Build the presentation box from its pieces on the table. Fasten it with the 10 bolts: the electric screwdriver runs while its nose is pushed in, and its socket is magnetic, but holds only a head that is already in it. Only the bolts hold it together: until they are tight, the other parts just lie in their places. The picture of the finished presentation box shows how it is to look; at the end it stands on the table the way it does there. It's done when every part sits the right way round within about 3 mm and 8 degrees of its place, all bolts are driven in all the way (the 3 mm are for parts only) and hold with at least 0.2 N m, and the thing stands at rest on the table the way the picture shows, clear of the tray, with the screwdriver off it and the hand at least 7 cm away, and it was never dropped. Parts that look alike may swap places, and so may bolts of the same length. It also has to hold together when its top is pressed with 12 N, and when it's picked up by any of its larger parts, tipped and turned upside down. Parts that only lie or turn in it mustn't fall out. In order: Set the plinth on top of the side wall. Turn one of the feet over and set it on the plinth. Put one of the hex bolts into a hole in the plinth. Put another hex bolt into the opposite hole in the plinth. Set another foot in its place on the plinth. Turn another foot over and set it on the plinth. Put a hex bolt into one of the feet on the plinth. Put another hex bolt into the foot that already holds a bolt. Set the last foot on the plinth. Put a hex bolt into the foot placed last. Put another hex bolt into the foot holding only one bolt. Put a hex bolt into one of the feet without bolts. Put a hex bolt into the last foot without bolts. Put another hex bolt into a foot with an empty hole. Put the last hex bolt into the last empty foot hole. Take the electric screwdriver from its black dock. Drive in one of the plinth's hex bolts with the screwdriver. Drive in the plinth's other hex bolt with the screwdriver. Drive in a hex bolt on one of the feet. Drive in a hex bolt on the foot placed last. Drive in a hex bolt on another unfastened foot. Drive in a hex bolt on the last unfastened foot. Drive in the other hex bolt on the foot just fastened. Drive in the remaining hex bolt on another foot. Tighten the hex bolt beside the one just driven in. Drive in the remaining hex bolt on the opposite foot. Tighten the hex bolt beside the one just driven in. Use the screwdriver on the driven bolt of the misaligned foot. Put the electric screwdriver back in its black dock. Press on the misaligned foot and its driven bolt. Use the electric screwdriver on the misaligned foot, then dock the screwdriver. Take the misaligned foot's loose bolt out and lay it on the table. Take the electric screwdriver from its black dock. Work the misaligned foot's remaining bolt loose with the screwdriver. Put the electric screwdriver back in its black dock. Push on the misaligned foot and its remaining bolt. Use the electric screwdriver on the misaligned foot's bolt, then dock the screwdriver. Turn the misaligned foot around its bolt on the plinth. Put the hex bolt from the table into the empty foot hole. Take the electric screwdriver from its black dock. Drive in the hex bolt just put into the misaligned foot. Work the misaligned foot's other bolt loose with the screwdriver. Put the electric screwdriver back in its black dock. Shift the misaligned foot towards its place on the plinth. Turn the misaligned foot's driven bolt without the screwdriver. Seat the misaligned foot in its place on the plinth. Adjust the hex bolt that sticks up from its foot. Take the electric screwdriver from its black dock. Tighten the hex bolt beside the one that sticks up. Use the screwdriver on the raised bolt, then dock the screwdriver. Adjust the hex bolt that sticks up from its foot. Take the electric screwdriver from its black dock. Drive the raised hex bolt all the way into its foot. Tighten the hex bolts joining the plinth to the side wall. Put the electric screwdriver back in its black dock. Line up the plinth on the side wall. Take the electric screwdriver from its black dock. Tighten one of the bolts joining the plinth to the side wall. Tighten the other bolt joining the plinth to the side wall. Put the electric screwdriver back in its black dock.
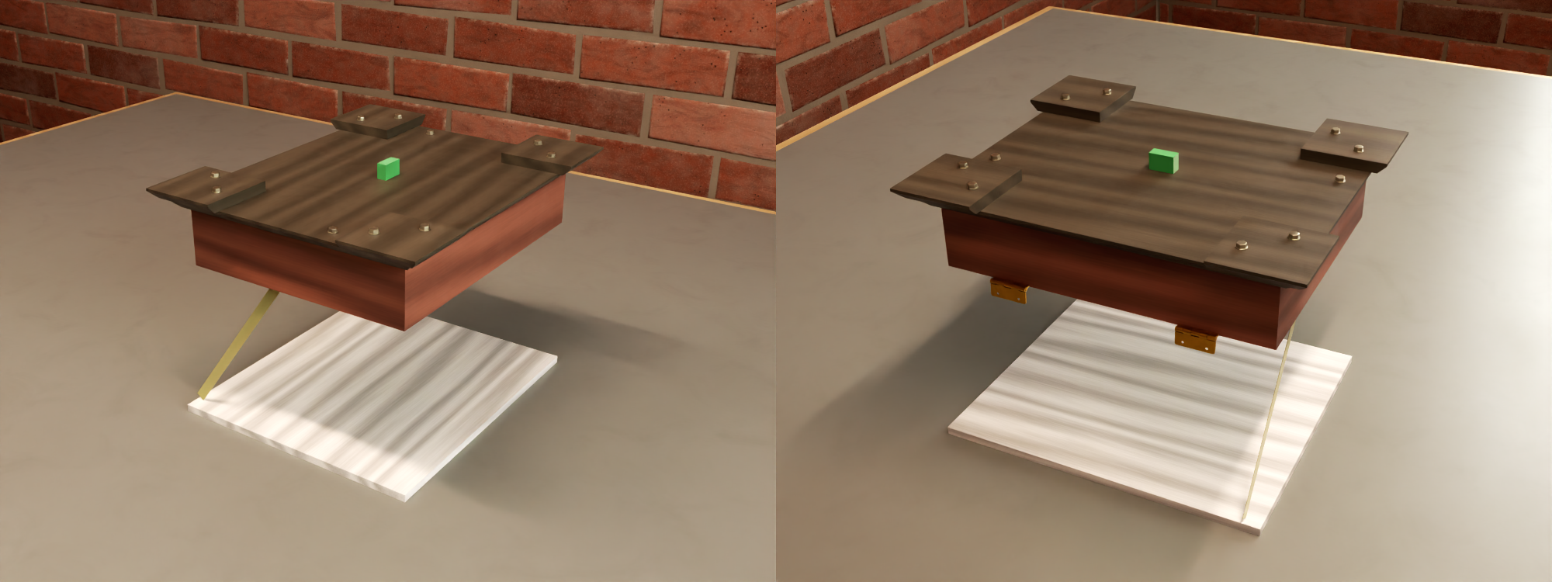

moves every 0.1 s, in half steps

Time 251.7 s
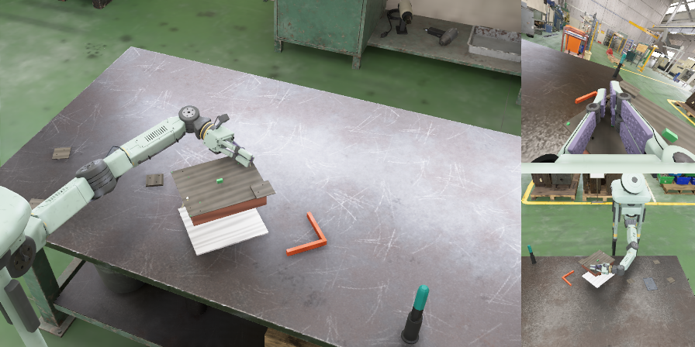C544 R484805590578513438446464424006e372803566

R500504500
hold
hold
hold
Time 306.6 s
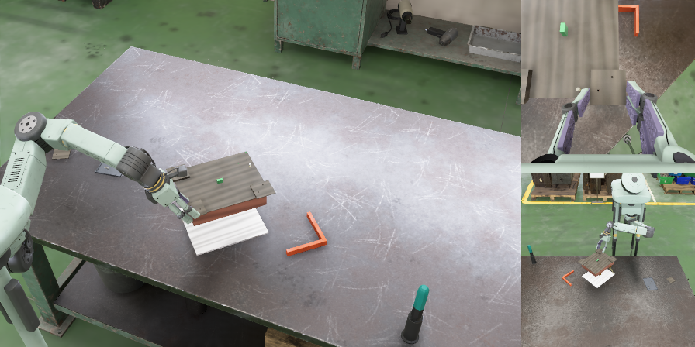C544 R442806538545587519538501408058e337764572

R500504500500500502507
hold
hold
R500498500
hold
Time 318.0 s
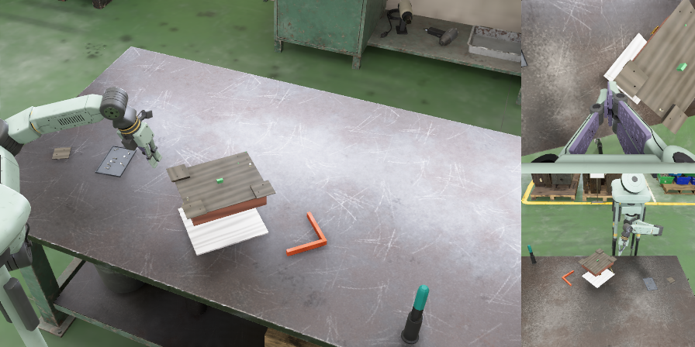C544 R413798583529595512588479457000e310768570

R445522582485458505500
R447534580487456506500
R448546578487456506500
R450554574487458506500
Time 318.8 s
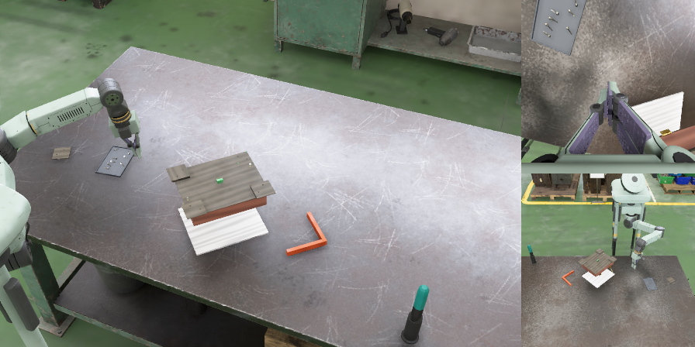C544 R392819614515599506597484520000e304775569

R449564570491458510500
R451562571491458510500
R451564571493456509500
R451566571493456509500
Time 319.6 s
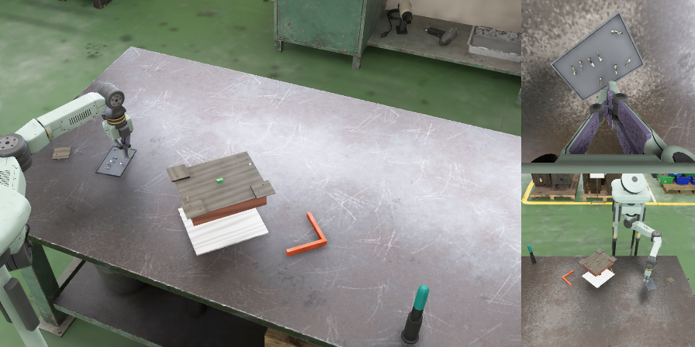C544 R373844641501600499571500571000e313784573

R484532527501486504500
R496520513502494502500
R499512504
hold
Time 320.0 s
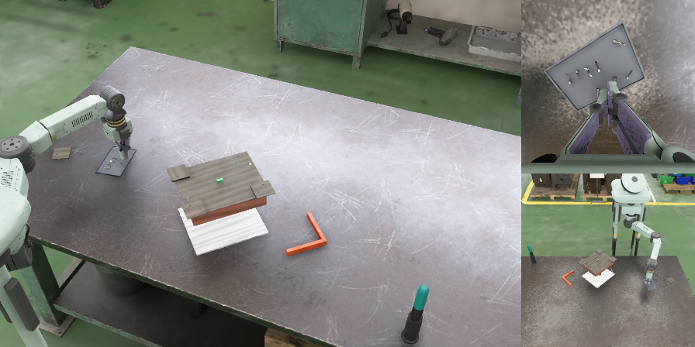C544 R372848644500600500568500574000e315787573

hold
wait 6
R500502500
R500504500
R500506500
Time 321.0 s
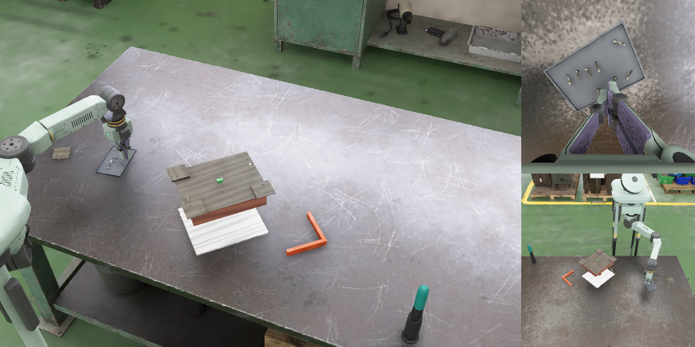C544 R372849644500600500568500573000e314787573

R502510500
R500512500
R500512498
R497510496
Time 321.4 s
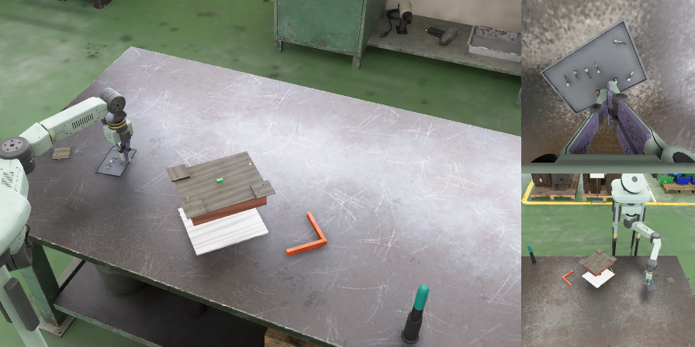C544 R372850643500600500568500573000e314788573

R495508493
R490504491
R490502490
R490500488
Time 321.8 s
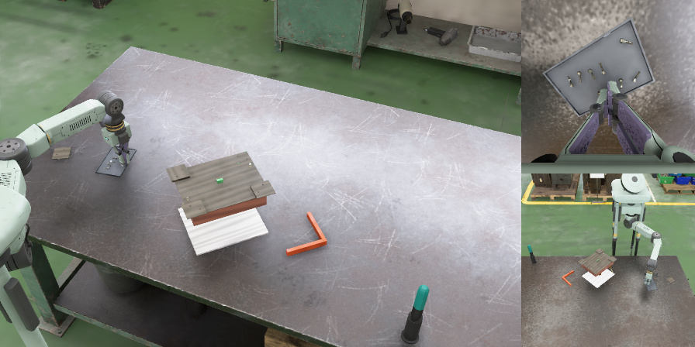C544 R370852642500600500568500573000e311788572

R487500486
R488496488
R492490491
R497482496498500500540
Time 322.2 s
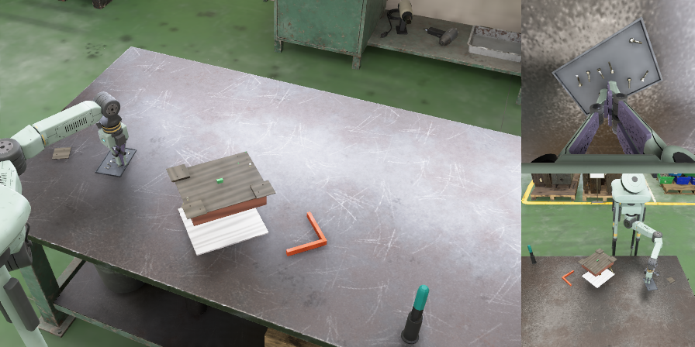C544 R368851639500600500568500573000e308788571

R502474502
R505472503
R503478504
R500486502
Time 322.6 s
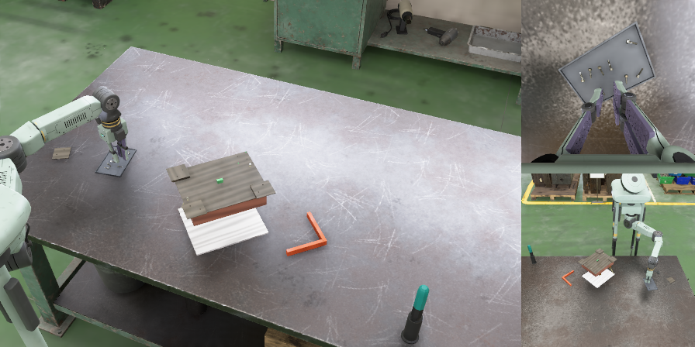C544 R368846640500600500568500573017e309785572

hold
hold
hold
hold
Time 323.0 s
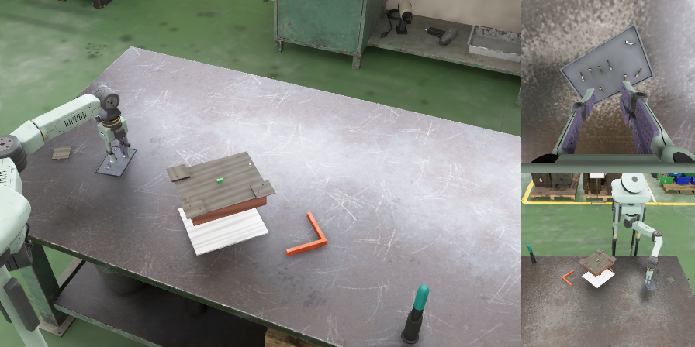C544 R368845640500600499568500573040e309785572

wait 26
R500500500500498500472
R500500500500492502500
R500500498500484502500
R497500496500470502500
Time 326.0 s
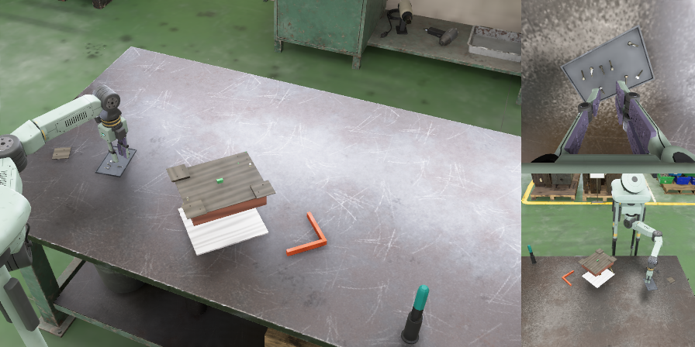C544 R369845640499600500564501577025e309785572

R493500495501458504500
R493500493501448504500
R493500493499440506500e500502500
R493500493499438506500
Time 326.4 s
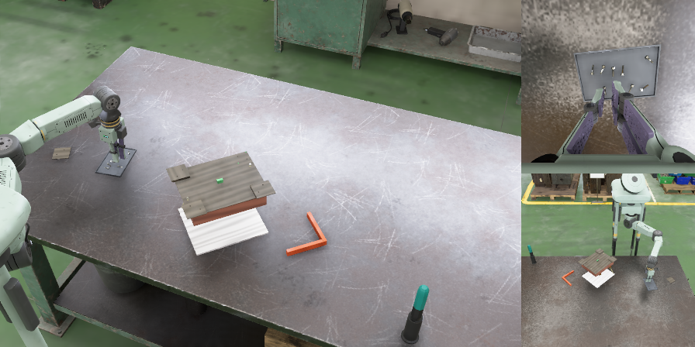C544 R367845638496600499528502596012e309784571

R493500493501438506500
R493502493503440506500
R493502493501444506500
R495504495501456504500
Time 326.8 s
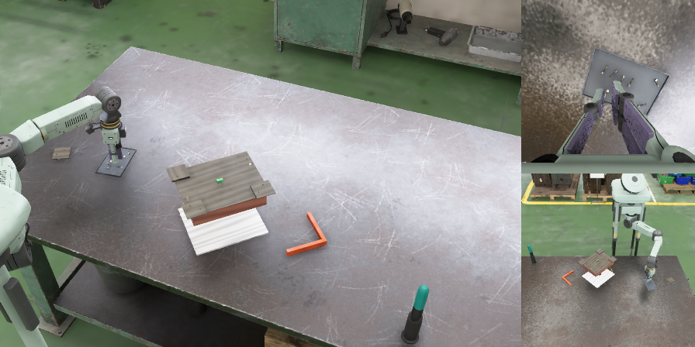C544 R365846637493600497487502599012e309784572

R497506496501468504500
R497506496500482502500
R500504498500492500500
hold
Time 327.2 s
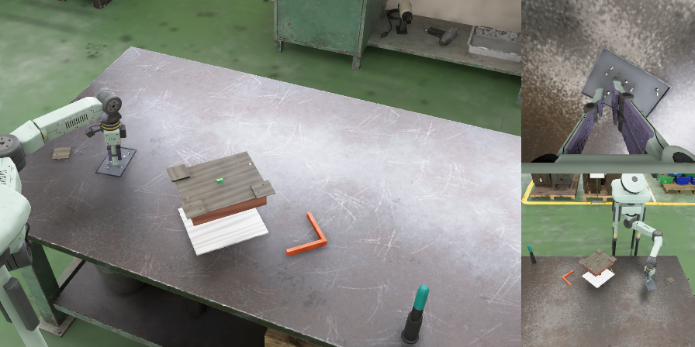C544 R365847636492600497475501597012e309784572

R500502500
hold
hold
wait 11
R500500500500500500503
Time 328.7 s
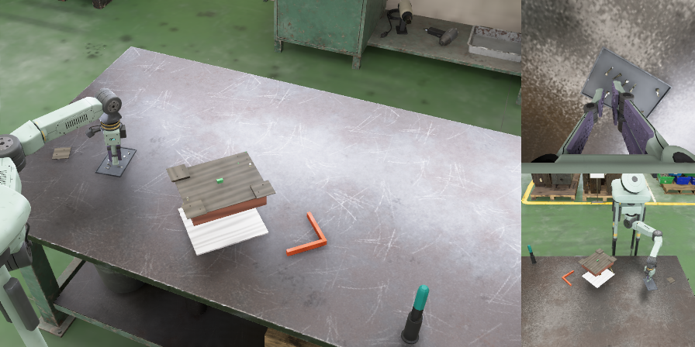C544 R365847636492600497475501597012e309784571

R500504500
R498510500500500500497
R498516498500502500500
R498518498
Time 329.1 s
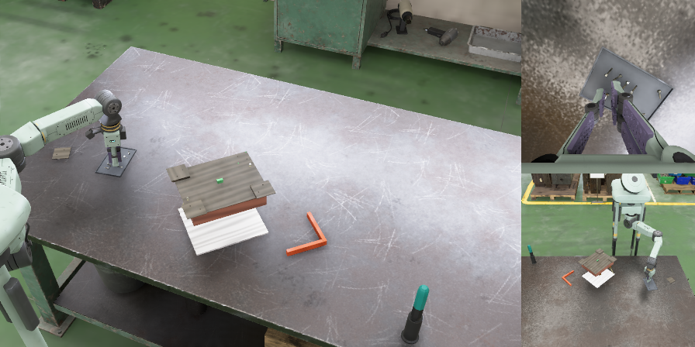C544 R365849636492600497476501597010e308785571

R500516498500502502500
R500514500
R500512500500502500500
R498510500
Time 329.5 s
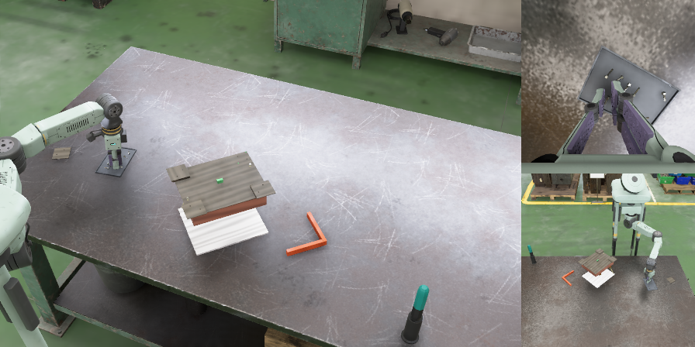C544 R365852636491600497477501597010e308786572

R498506500
R500504500
hold
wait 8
R500502500500500500490
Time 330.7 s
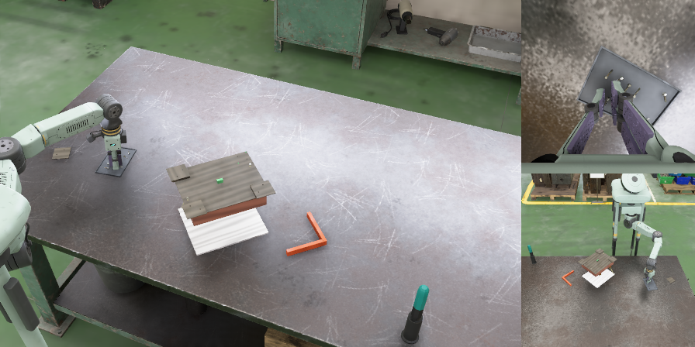C544 R364852636492600497477501597010e308787571

hold
hold
hold
hold
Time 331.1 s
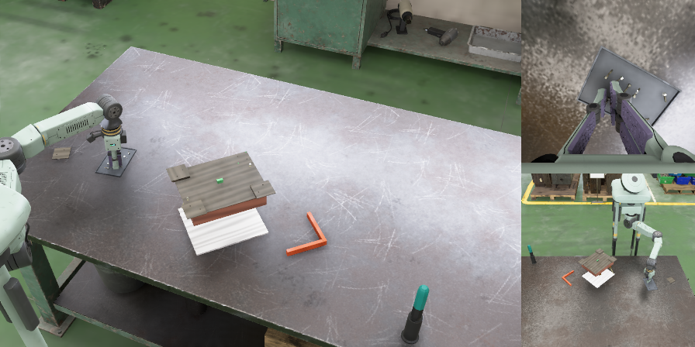C544 R364852636492600498477500597006e308787571

hold
R500502500
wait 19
R500500500
R500492500
R502480498500502500500
R505464495501508496500
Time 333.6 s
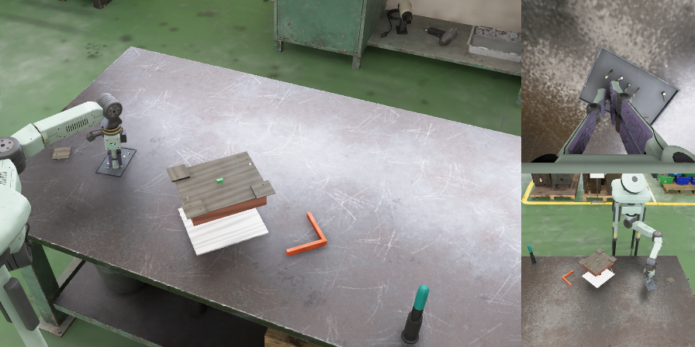C544 R365851636492600497477501597006e308786571

R512456490502516489500
R523450482505528483500
R534448474508540478500
R541452469512550474500
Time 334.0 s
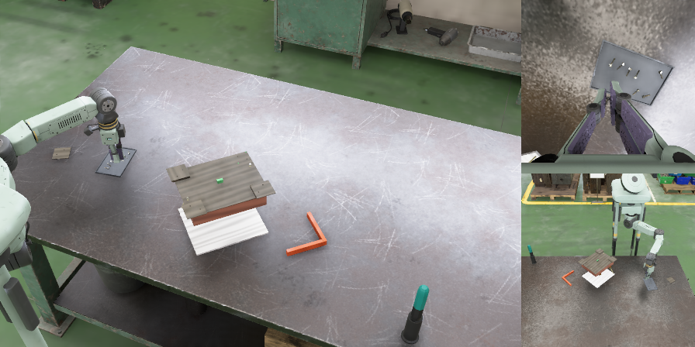C544 R369841632502600502496498600006e302783569

R547456466515554471500
R548460463517556471500
R548458463522556472500
R548456463524556472500
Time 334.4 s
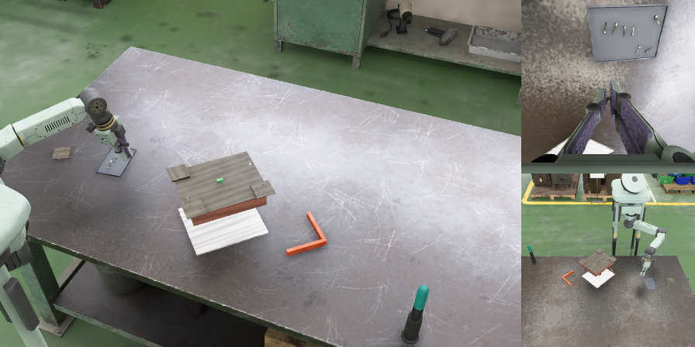C544 R379832625524597510533483593006e292785565

R550456463528554473500e464536480
R548456463530552475500
R548456463534552476500
R548452463538550475500
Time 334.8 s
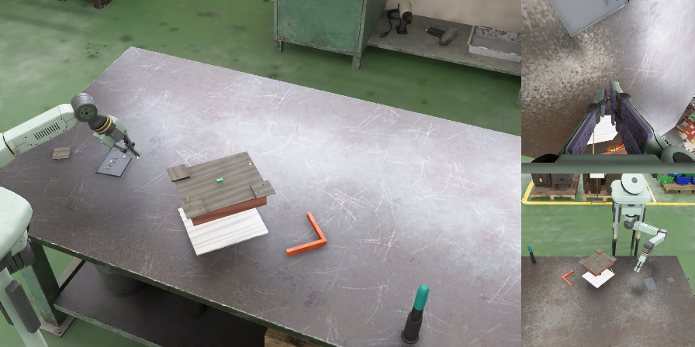C544 R389822617546587516559456568006e286791561

R548456461539548477500
R548458461541546479500
R550456459545546478500
R548456461549542479500
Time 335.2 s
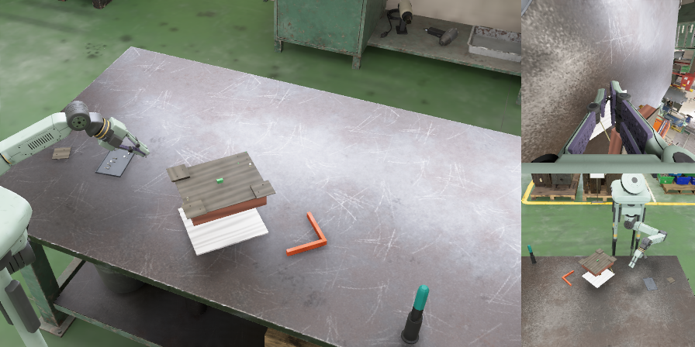C544 R398814610563575521567434535006e282799558

R548454461551538479500
R548454461553536481500
R548456461555532480500
R548458461558530482500
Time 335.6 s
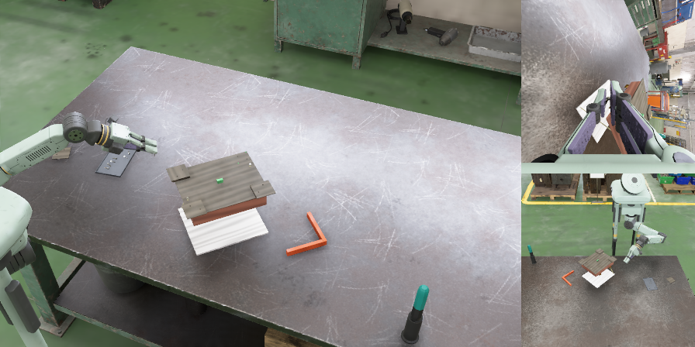C544 R409803601581553527558420484006e281807556

R550466459558528484500
R553474456560524484500
R553482454560520484500
R557490452562518483500
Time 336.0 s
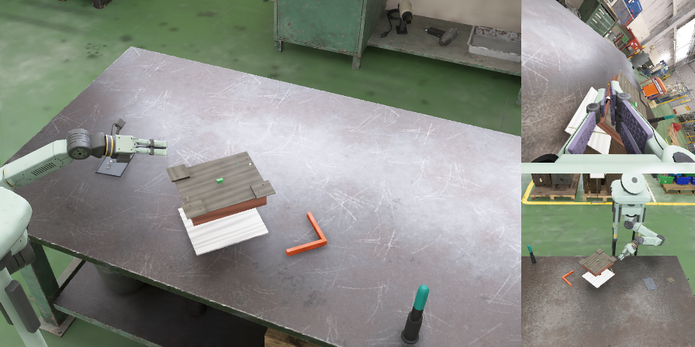C544 R419797592590531530543430443006e283816555

R553496454560514486500
R546506460553510487500
R537512467543506489500
R527518477529504493500
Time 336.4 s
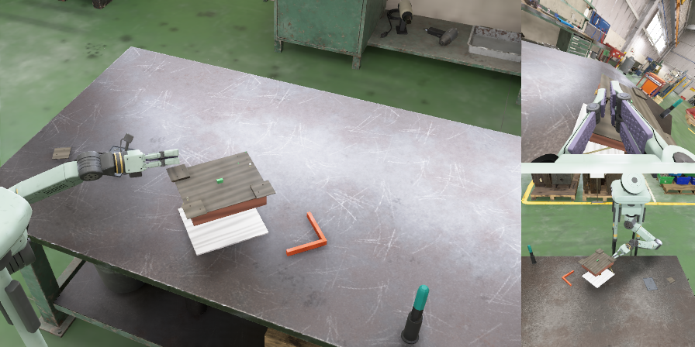C544 R429798583595510530531454417006e289829553

R514516487515502495500
R505514495508502499500
R502510500e496500490
R500506502
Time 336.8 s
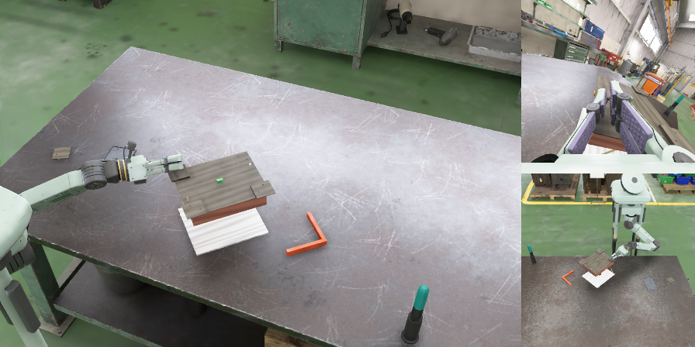C544 R431801582595505530529460413006e290833551

hold
hold
hold
hold
hold
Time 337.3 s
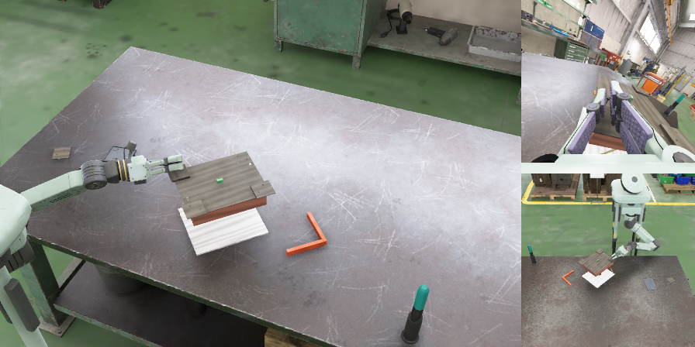C544 R431801582595506530530460413006e290833550

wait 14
R500504500
R500506500498500498500
R498508500
R498508500
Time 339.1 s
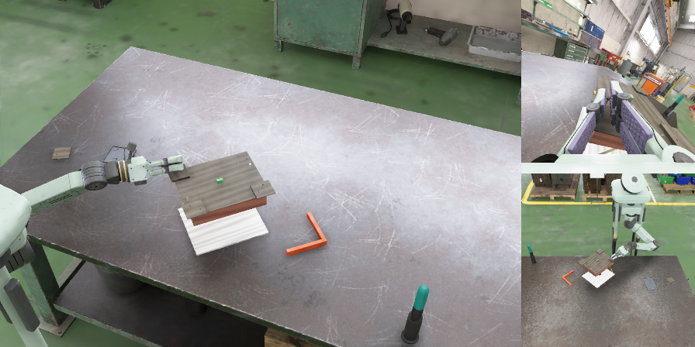C544 R431802582595505530529459414006e290834550

R500508500498500500500
R500506500
R500506500
R500504500
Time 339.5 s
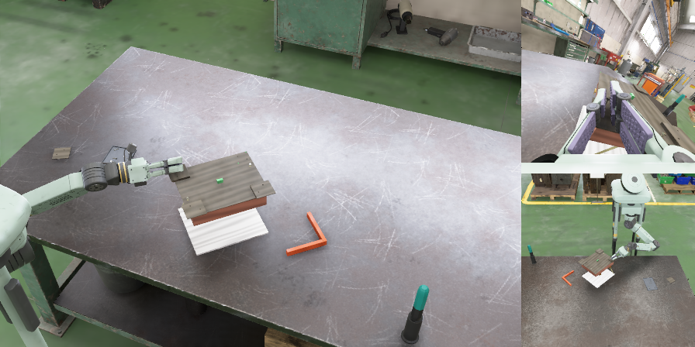C544 R431803582595506530529458414006e290835549

R500504500
hold
R500502500
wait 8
R500502500
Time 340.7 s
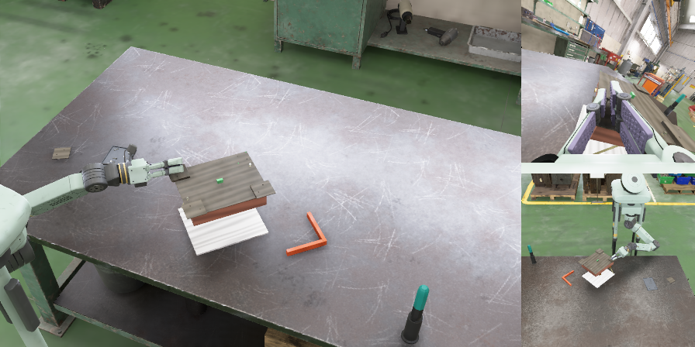C544 R431804582595506530529458414006e290835549

hold
hold
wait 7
R500500500500500500515
R500500500500500500505
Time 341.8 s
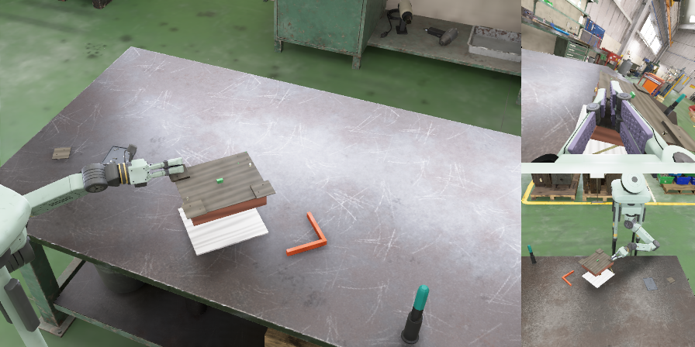C544 R431804582595506530529458414007e290835548

hold
hold
hold
hold
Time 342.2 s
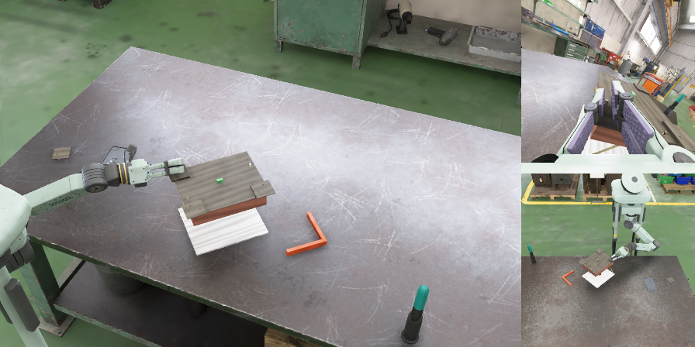C544 R431804582595506530529458414011e290835548

hold
hold
hold
hold
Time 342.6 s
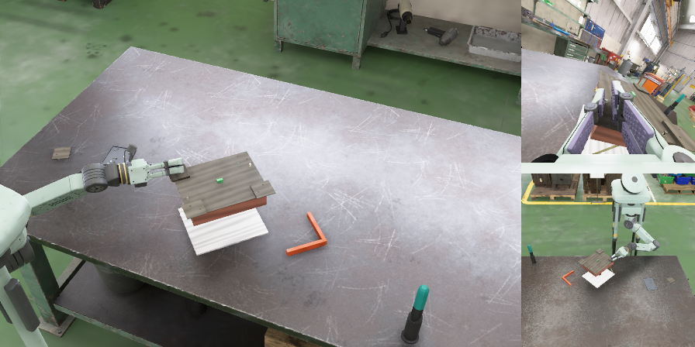C544 R431804582595506530529458414011e290835548

hold
hold
hold
hold
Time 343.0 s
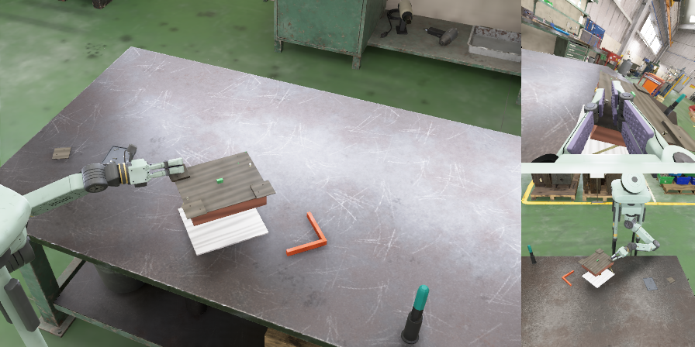C544 R431804582595506530529458414011e290835548

hold
hold
hold
hold
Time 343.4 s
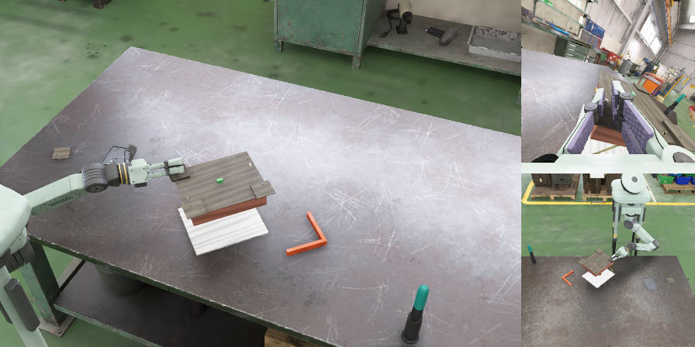C544 R431804582595506530529458414011e290835548

hold
hold
hold
hold
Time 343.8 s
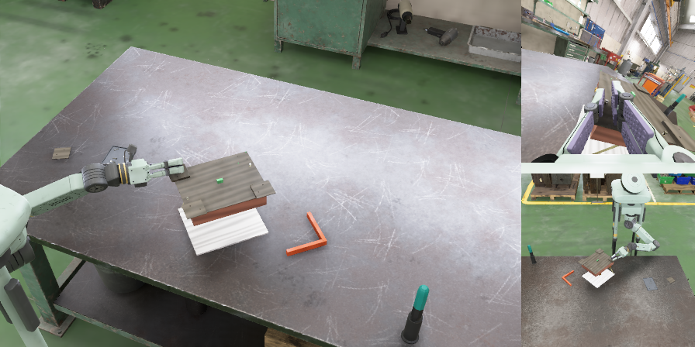C544 R431804582595506530529458414011e290835548

hold
hold
hold
hold
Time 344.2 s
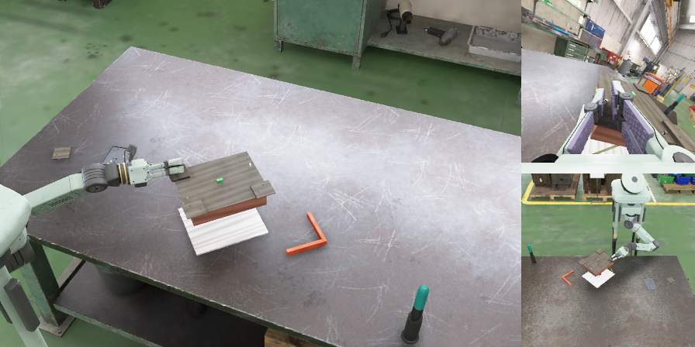C544 R431804582595506530529458414011e290835548

hold
hold
hold
hold
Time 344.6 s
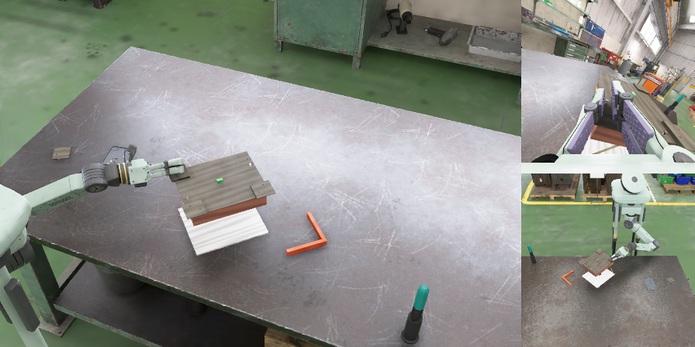C544 R431804582595506530529458414011e290835548

hold
hold
hold
hold
